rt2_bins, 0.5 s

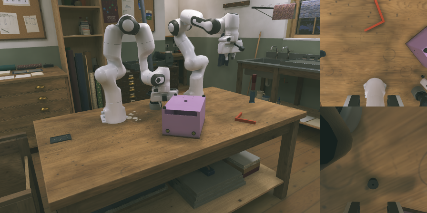R 148 -8 66, 0 0 -100, 50 87 0, 36. L 399 369 399, 0 0 -100, 0 -100 0, 36. Camera 1519 -845 592, -82 48 -32, 51 86 -3

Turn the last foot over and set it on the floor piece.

0 128 128 125 128 128 128 141 128 128 128 128 128 128 140
